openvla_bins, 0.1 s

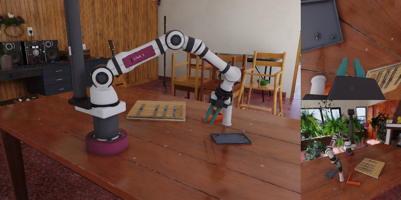R 268 93 1110, -26 80 54, -93 -37 9, 16. Camera 457, -1 -96 -28

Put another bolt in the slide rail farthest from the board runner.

139 130 121 112 139 124 52
